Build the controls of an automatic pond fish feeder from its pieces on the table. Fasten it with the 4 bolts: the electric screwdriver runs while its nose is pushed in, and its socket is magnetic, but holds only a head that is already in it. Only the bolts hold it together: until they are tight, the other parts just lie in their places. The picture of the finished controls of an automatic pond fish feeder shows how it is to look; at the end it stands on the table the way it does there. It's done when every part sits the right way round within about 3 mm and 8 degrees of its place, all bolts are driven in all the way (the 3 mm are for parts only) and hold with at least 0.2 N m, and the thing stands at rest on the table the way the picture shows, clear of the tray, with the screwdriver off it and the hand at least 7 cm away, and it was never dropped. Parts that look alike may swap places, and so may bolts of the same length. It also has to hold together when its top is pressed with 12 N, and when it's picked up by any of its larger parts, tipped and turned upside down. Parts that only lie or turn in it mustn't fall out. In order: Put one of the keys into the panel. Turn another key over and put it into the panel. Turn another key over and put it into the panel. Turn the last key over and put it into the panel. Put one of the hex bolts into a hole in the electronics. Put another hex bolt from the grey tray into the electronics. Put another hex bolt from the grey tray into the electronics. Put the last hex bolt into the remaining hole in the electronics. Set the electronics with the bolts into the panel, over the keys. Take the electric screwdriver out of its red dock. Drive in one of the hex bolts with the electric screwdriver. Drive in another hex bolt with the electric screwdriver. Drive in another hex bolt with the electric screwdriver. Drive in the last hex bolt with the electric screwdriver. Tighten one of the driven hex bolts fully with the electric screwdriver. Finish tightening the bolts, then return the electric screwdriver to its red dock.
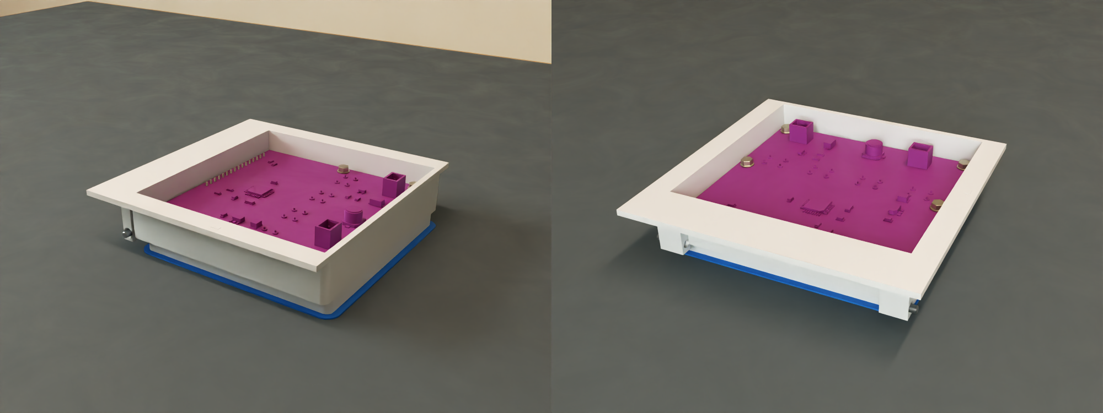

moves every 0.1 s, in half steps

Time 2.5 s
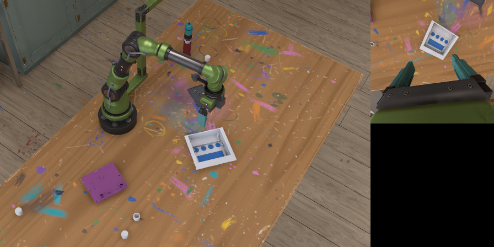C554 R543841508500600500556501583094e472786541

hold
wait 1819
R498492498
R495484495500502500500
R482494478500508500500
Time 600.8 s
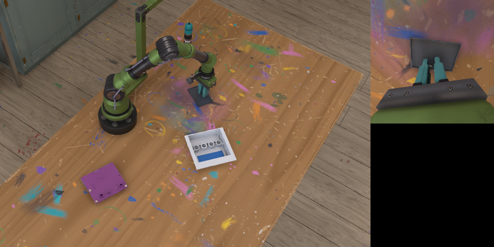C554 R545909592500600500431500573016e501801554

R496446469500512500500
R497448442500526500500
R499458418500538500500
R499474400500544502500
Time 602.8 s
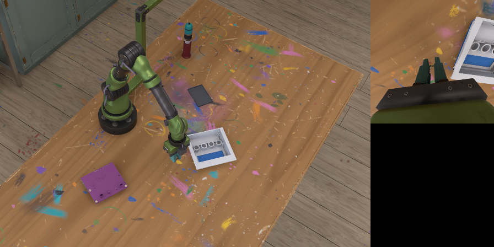C554 R511898493500600501582500557016e470787531

R430508430500546502500
R437516437500542502500
R443522444500538500500
R455532457498528500500
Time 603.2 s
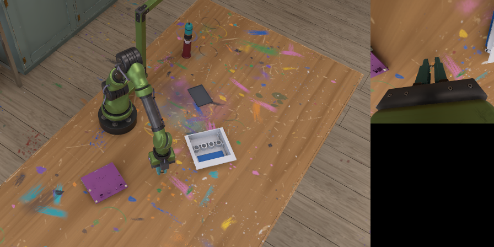C554 R498902480500600501595500530016e468789525

R469538472498518500500
R484538487500510502500
R495534495500506500500
R500530500
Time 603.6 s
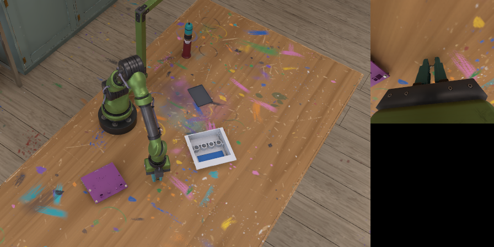C554 R495910477500600501597500523016e470792519

R498526502500500500514
R498516500500500500513
R500506500500500500500
hold
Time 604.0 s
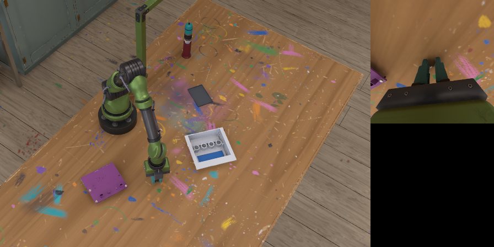C554 R495913477500600501597500523026e472794517

hold
hold
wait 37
R500494500
R500482500
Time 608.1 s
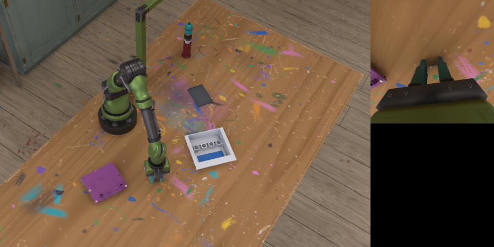C554 R495913477500600501597500523029e472793517

R498462498500496500489
R499442496500488500500
R499444496500474500500
R498466498500456500500
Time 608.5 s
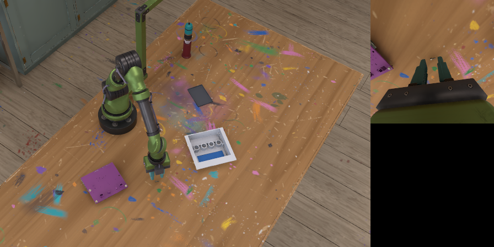C554 R495904477500600500596500529029e467789523

R496486497500442500500
R494496497500438500500
R496500497500440500500
R496500497498440500500
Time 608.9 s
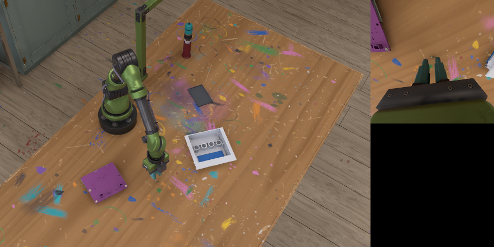C554 R494901476500600501571500570018e465789523

R494500497498440500500
R494500497500440500500
R496500497500438500500
R496500497500438500500
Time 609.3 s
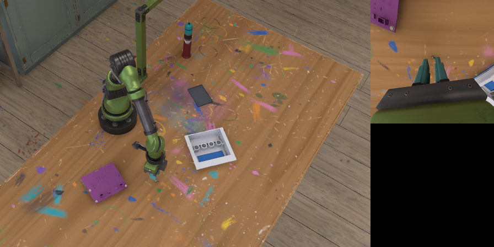C554 R493901475500600500533500595018e463789522

R496500497500440500500
R497502495500440500500
R496514497500446500500e487506481
R496534499500458500500
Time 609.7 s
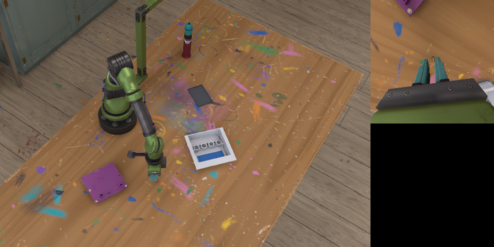C554 R492902475500600500489500599018e460790520

R496542499500474500500
R498536500500488500500
R498524500
R500510500
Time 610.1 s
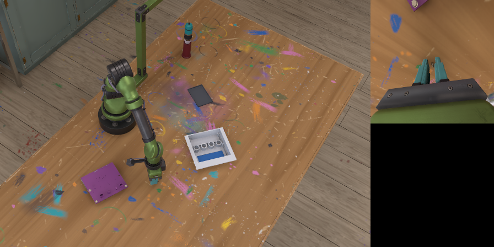C554 R492909475500600500477500597018e461792514

hold
hold
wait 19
R500502500
R502510498
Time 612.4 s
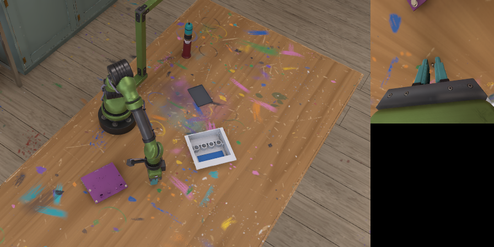C554 R492910475500600500477500597018e461793514

R502516498500498500500
R500514498
R500508498
R500506500
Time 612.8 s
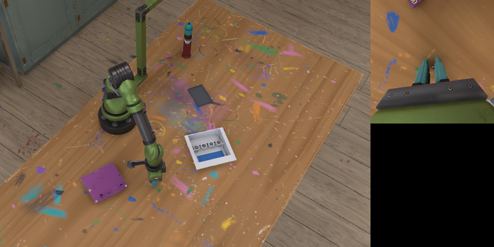C554 R492912474500600500476500597018e462794512

R498504500
hold
hold
R500500500500500500489
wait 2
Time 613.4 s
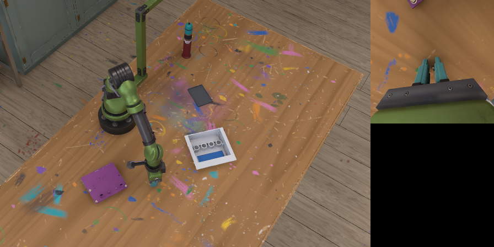C554 R492913474500600500476500597018e462794512

hold
hold
hold
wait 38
R502496500
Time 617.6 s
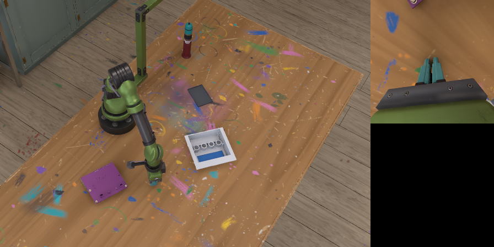C554 R492913474500600500476500597009e462794512

R502486500
R496474499497498504500
R488464498496498511500
R475462501495500526500
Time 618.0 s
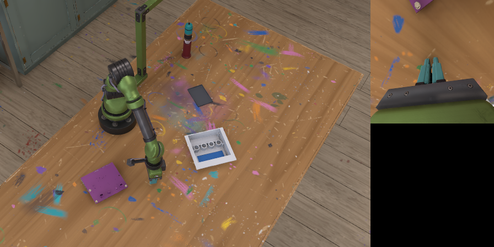C554 R491908474496600498475500597009e462792516

R460468505490498541500
R448474508486496552500
R441480509485498558500
R440486507484498560500
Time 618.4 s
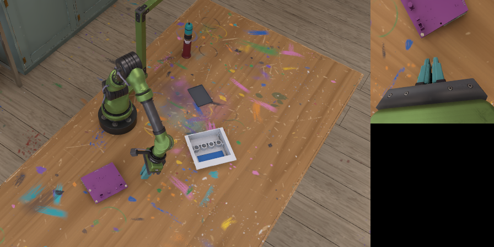C554 R480902475462592489474501597009e469791521

R439490509482496562500
R441492509482496562500
R442492505482496560500
R444494506482498560500
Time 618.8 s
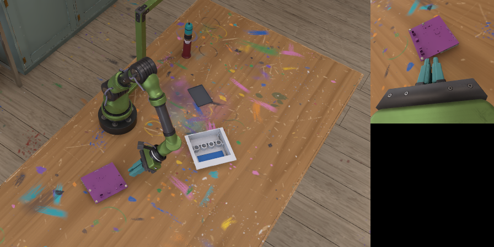C554 R468899477426564477471501596009e483797520

R444494506481498557500
R450496505484496552500
R460502505488496542500
R475508503490498529500
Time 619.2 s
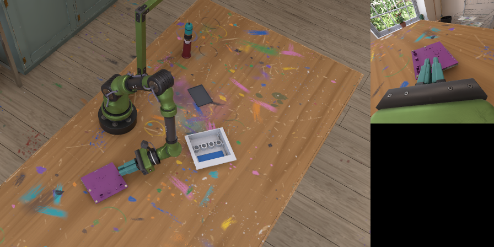C554 R457899478409528469468501595009e497809517

R487512502495500513500
R496512501
R498508500
R500504500
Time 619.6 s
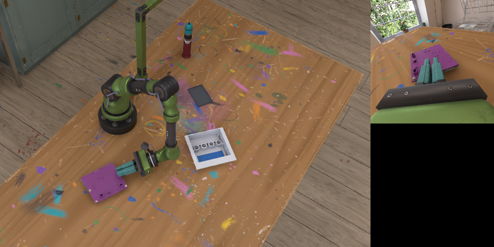C554 R456901478408522468468502595009e501814516

R500502500
R500502500
hold
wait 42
R500502500500500502500
